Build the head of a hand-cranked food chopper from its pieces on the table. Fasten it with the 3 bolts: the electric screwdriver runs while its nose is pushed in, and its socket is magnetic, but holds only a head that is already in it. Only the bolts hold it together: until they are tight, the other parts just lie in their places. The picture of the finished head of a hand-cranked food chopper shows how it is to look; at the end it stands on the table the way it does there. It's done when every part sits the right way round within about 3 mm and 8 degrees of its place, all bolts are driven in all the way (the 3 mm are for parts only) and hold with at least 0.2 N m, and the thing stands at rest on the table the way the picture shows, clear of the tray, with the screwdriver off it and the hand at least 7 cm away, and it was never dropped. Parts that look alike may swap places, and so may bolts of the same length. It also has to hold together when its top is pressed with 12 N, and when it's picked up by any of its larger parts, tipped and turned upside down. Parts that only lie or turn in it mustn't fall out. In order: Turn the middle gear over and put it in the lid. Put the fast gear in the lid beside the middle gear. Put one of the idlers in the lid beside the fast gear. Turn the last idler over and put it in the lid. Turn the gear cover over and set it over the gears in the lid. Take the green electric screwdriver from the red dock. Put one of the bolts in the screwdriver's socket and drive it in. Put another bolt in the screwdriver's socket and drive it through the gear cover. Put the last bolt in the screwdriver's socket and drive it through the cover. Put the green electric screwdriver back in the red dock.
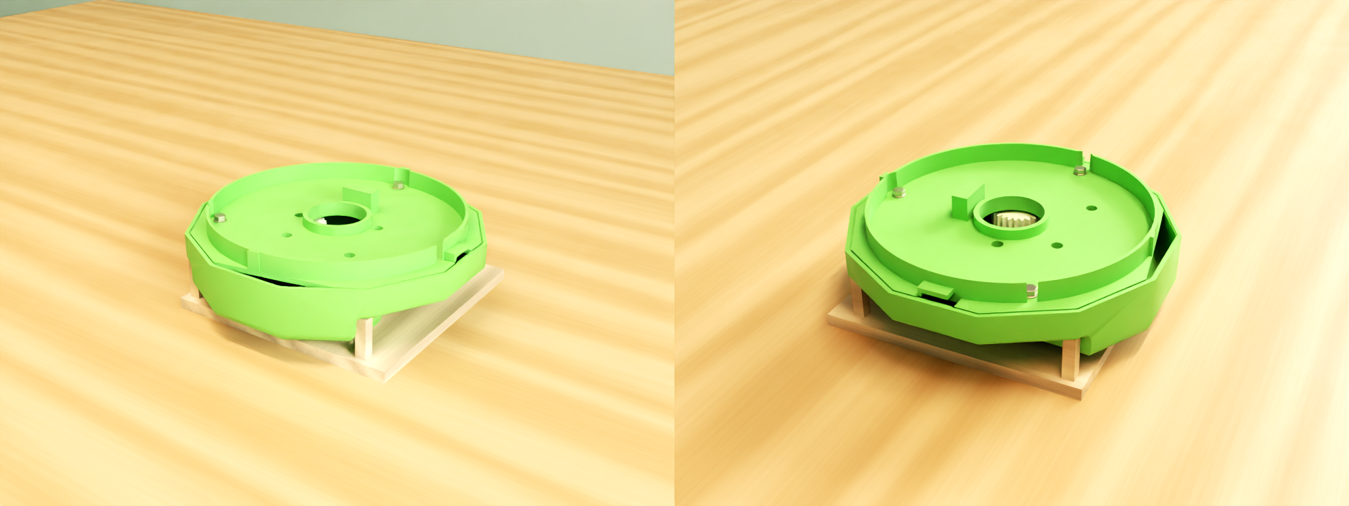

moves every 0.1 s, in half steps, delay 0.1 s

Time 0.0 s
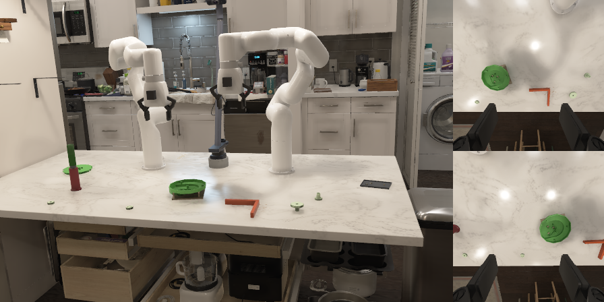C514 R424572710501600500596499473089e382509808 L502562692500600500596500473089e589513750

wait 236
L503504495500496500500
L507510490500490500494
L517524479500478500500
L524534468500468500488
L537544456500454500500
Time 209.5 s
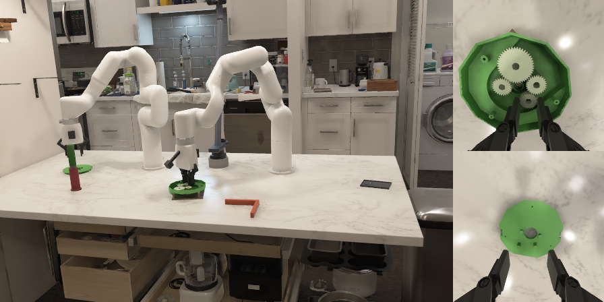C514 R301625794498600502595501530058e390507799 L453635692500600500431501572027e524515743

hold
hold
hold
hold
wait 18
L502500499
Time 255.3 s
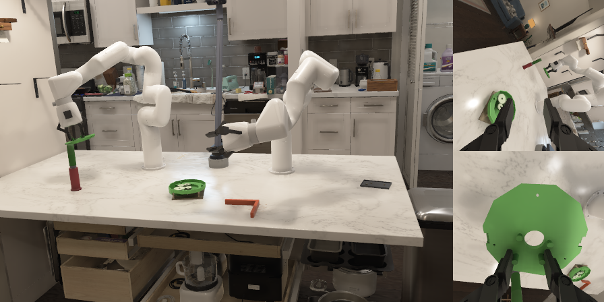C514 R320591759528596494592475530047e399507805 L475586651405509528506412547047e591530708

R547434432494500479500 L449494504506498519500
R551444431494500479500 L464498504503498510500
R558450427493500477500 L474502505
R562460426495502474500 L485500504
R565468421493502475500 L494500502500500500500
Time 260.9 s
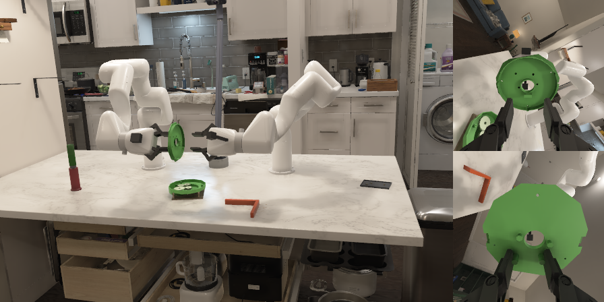C514 R441584652596500472514414548047e393520754 L464585653404500528513411544047e590536701

L465500510498500499500e481496491
L459500510
L456500513498502499494
L462502507
L467500508
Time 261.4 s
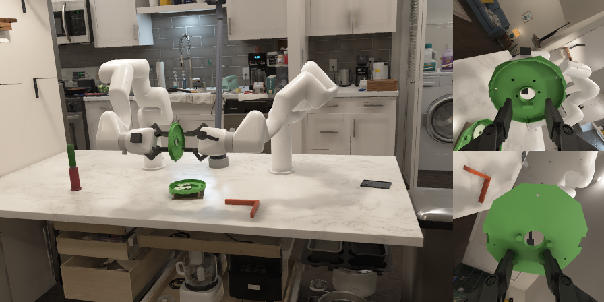C514 R441584652596500472514414548047e393520754 L455585655404501529513412546047e585537698

L475500507
L485500504
L490500503
hold
hold
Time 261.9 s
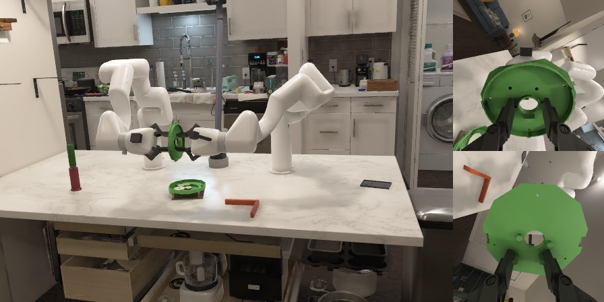C514 R441584652596500472514414548047e393520754 L451585656404501529513412545044e584538696

hold
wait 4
L500500500500500500482
hold
hold
hold
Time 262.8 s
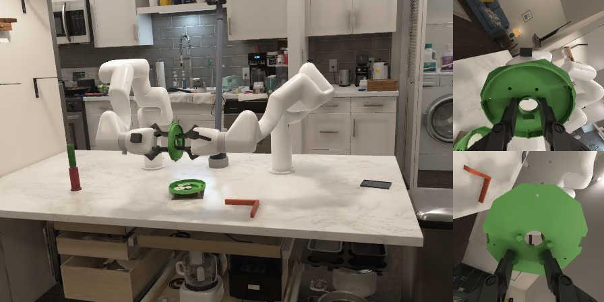C514 R441584652596500472514414548047e393520754 L451585656404501529513412545035e584537696

hold
hold
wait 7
R500500500500500500515
R500500500500500500510
hold
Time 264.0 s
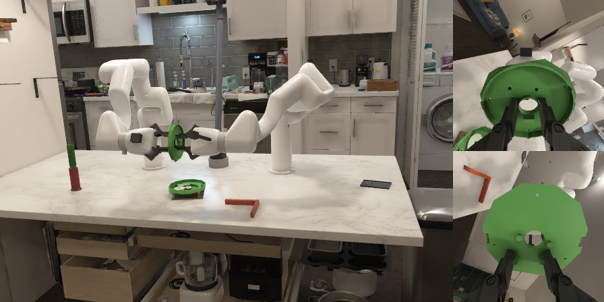C514 R441584652596500472514414548048e393520754 L451585656404501529513412546035e584538696

hold
hold
hold
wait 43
R498500501
R492500502 L504500499
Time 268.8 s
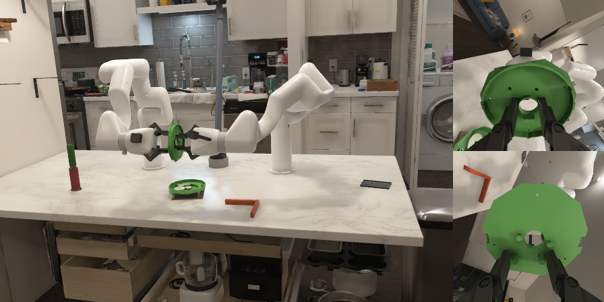C514 R441584652596500472514414548057e393520754 L451585656404501529513412545035e584537696

R485500504 L508500498
R471500508 L515502496498500499500
R458498512 L518506499494500495500
R443498519 L520512503490500488500
R436496525 L515518510484502482500e487462529
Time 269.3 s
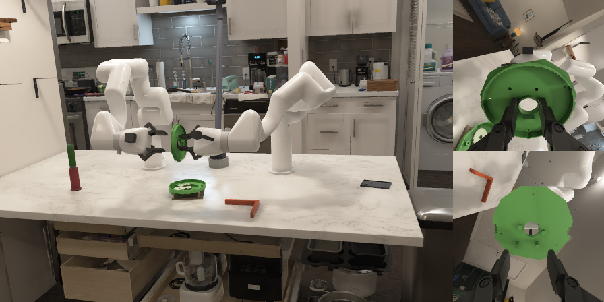C514 R433584655596500472514414548057e391519755 L454587656404506529509413549035e585535699

R430496531 L509526516476504476500
R423494535 L504536522470504469500
R422492546 L496540528467506464500
R416490554 L491542534463508459500
R412490555 L491544534463510459500e435444554
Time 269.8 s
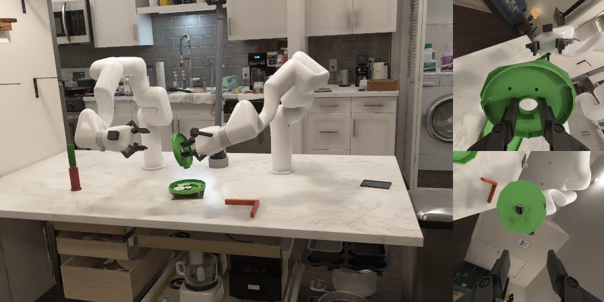C514 R411582666596500471514414548057e386517760 L455597663414543527488432572034e576522709

R416490556497498505500 L494544535466512460500
R418492553491498513500 L495544533467514459500
R422492548481496522503 L497544532469516459500
R427496544474494533500 L495542533469518459500
R431498541469490542500 L495540535469518459500
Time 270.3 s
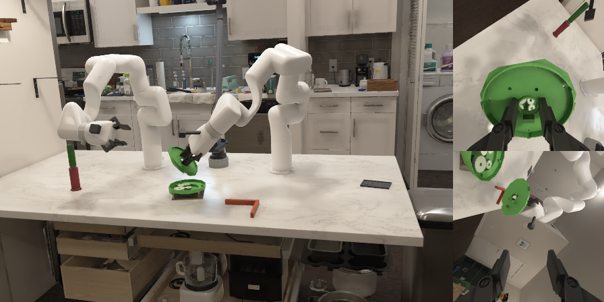C514 R391580679595514472528425560060e383514767 L453608672439577520481461590035e560513720

R438498539464488548495 L496540537471518458500
R438500537463486550494 L494540537473522456500
R438498537463482550500 L495540535475522457500
R442498538466478549500 L498538530476522459500e469508488
R436498539465476552500 L498538530480522458500e473516472
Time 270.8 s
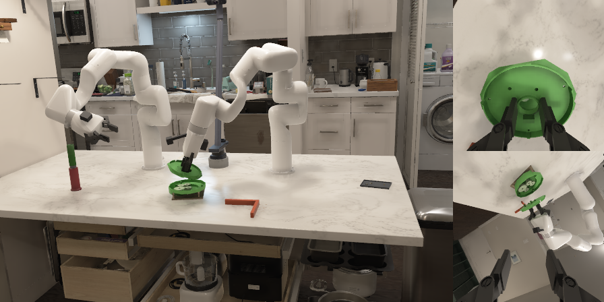C514 R376580688587542476542460582054e385510776 L452618680471595510488486598035e549512724

R436500539466472554500 L498536528482522459500e473520464
R436504539469468553500 L498530523486518467500
R434502540471466550497 L499524519488514474500e477520469
R433500540473462551500 L497514511493510481500
R435498540477460550496 L500510506497506488500
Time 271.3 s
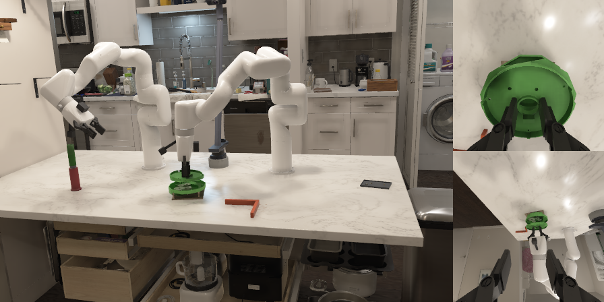C514 R358580700564574482521506598050e389508784 L452625685499600500502500600034e543517716

R436498537479456550500
R436500537482454547500
R436500537486454546500
R436502537489452547500
R440504536492452544500
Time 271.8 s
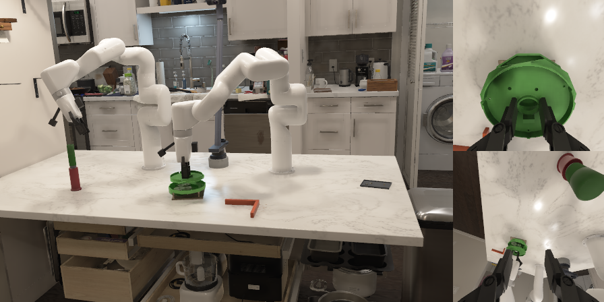C514 R341580710535593490475519595050e392507791 L452625685500600500502500600034e542517715

R444508535497452540500
R440508536499450540500
R444512535500452537500
R450510529501458533500
R461508522503468526500
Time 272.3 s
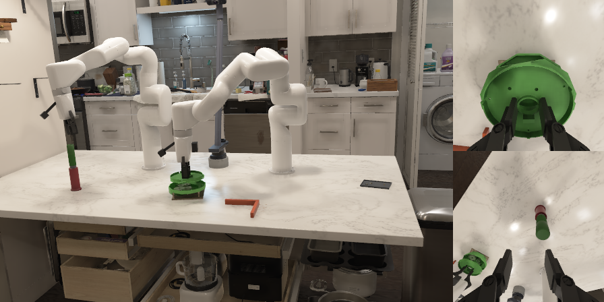C514 R327582718508600497438508578050e395506797 L452625685500600500502500600034e542517715

R477506513503478518500
R488504508503488510500
R497502503502494506500
R500502500
hold
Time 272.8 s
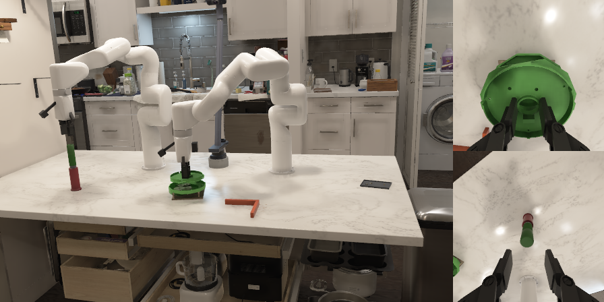C514 R324583720500600499429500570050e396506798 L452625685500600500502500600034e542517715

hold
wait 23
L500502500e505504490
L500504500
L502506499e506508484
L499506498
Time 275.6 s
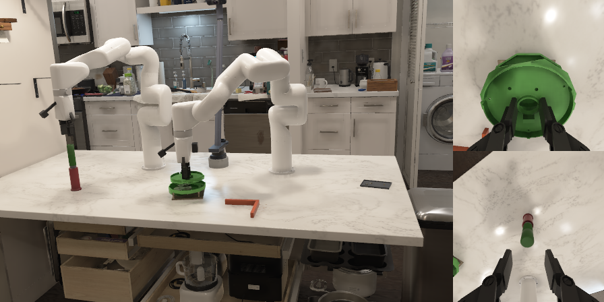C514 R324583720500600499429500571050e396506798 L452626685500600500502500600034e543518713

L501512498e503510482
L498516501
L500514500e503512482
L499510502
L500506500e504510484
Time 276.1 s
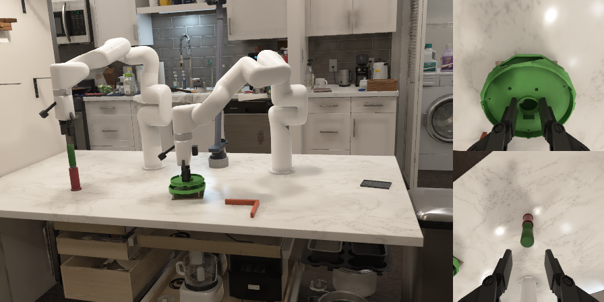C514 R324583720500600499429500571050e396506798 L452629685500600500502500600034e544521709

hold
L499502498
hold
hold
hold
hold
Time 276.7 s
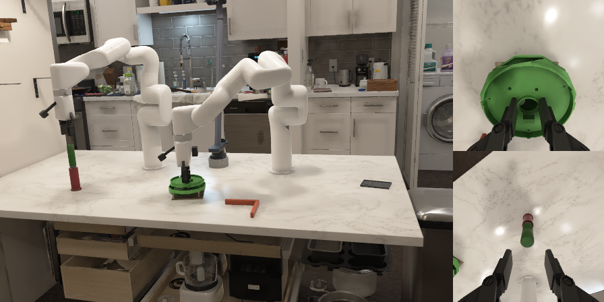C514 R324583720500600499429500571050e396506798 L452630685500600500502500600034e544522708

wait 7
L502500499e506506492
L502500501
hold
hold
hold
hold
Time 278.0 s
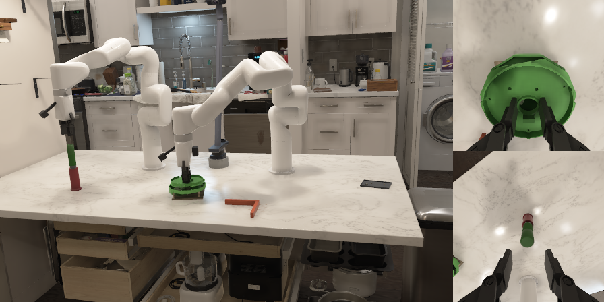C514 R324583720500600499429500571050e396506798 L452630685500600500502500600034e545522707

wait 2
L500502500
L500504500
L500506500
L500504500
L500504500
L500504500
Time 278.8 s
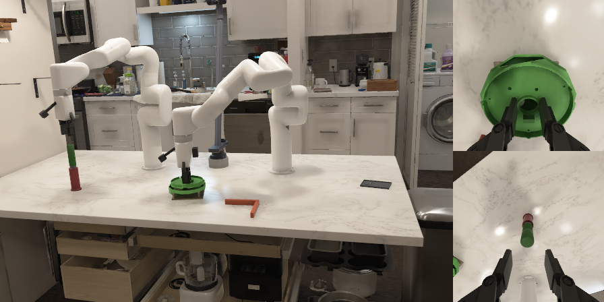C514 R324583720500600499429500571050e396506798 L452631685500600500502500600034e544523706

L500506500
L500504500
L502504499
L500504500
hold
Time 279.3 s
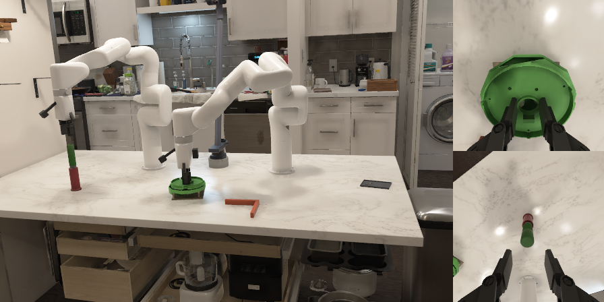C514 R324583720500600499429500571050e396506798 L452632685500600500502500600034e544523706

L500504500
L500504500
hold
L499500498
L499502498
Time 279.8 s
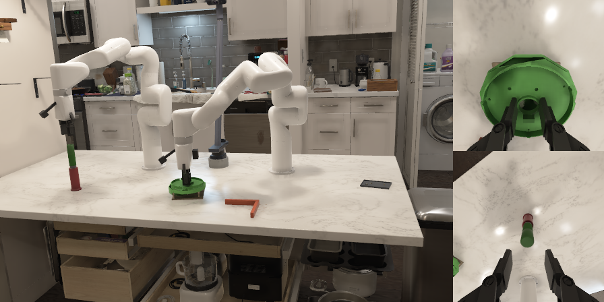C514 R324583720500600499429500571050e396506798 L452633685501600500502500600035e544524705

L501504498
L502506499
hold
L502504501
hold
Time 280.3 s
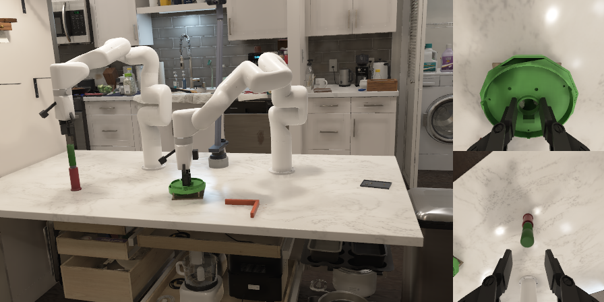C514 R324583720500600499429500571050e396506798 L452633685500600500502500600035e544524705

L501504502
hold
L499506502
L500504500
hold
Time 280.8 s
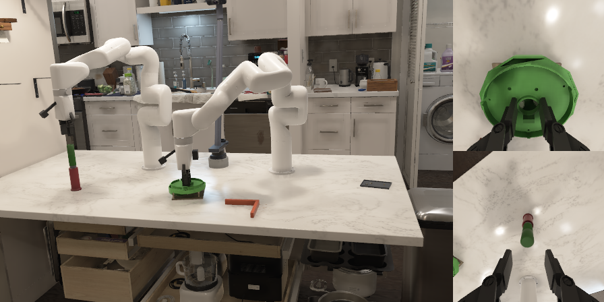C514 R324583720500600499429500571050e396506798 L452633685500600499502501600035e544524705

hold
L502504499
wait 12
L500504500502500499514e505508488
L500504500502500499510
hold
hold
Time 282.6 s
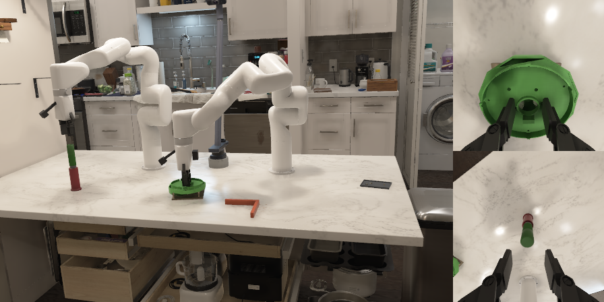C514 R324583720500600499429500571050e396506798 L452634685501600500502500600044e544525704

L500500500
hold
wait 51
L500498500
L499494498e505502496
L499486498e510502493
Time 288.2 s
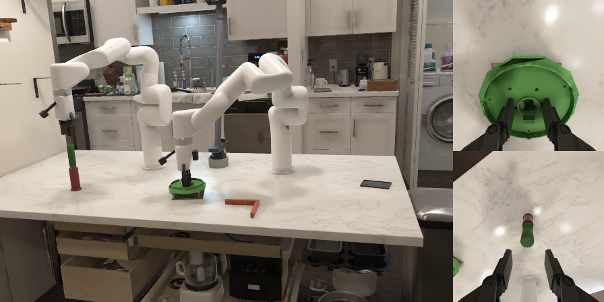C514 R324583720500600499429500571050e396506798 L452633685501600500502500600045e545525704

L500478500
L501470502e515496502
L506464498500498500500
L516466491500496500503
L529472483500494500500
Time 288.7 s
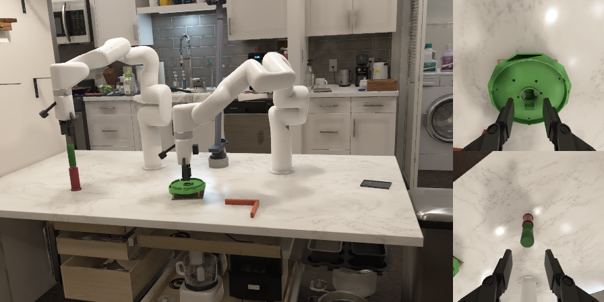C514 R324583720500600499429500570050e396506798 L454625684500600500501500600047e549523705

L546480472499490498496
L566490462501486498500
L580494458502484499491
L591498455502482499500
L594500456500480500500
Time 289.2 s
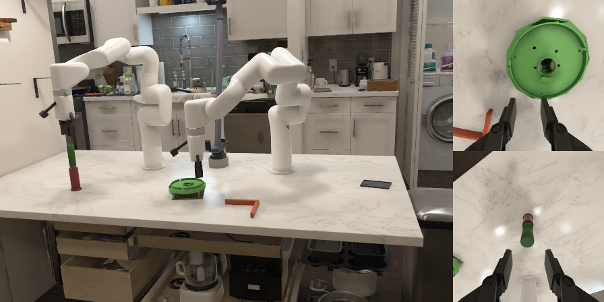C514 R324583720500600499429500571050e396506798 L473623674500600500487500599038e560518711

L599502461500482500500e544478544
L598504463500482500496
L600502465502482499500
L601502469502482499500
L598500472500482500500
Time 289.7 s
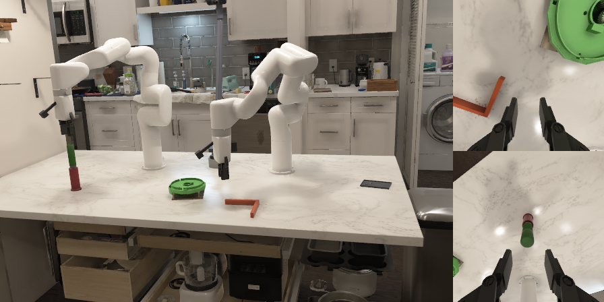C514 R324583720500600499429500570050e396506798 L498623665500600500471500596034e571513722

L603500476499480498495
L604498478502482499500
L607500481502482499500
L605500482500482500500e555508532
L602502487500482500496
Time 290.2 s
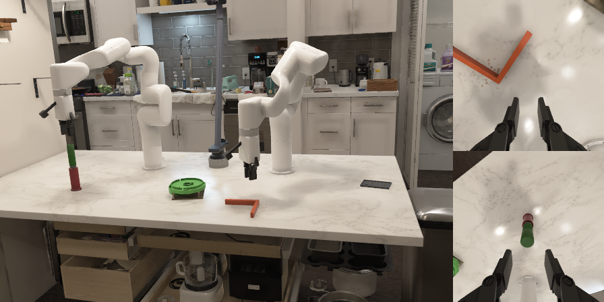C514 R324583720500600499429500571050e396506798 L522623661500600500458500591029e584513732

L600504488502482499500
L598506492502484499500
L594504495499484498500e535510536
L595502497499484498496
L594500500499484498500
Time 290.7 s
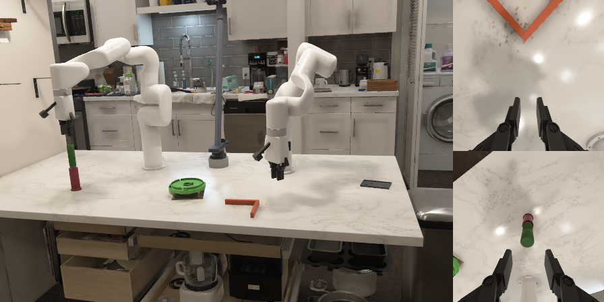C514 R324583720500600499429500570050e396506798 L547624659500600500445500583021e594516742

L601502504500482500500
L600502508500482500500
L601500510500482500496e521512544
L601502510502482499500
L602504514502482499500
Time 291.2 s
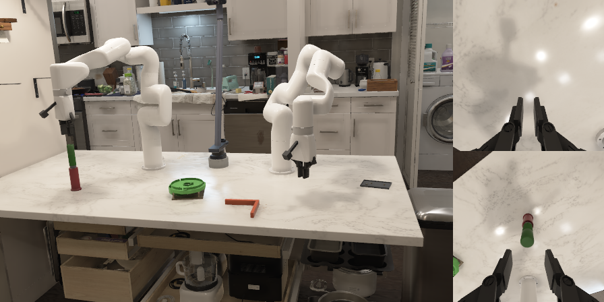C514 R324583720500600499429500571050e396506798 L573624661500600500432500573017e600519754

L602502520499482498500e511512545
L603500526499480498497
L601500525500482500500
L599502525500482500500
L598504530500482500500
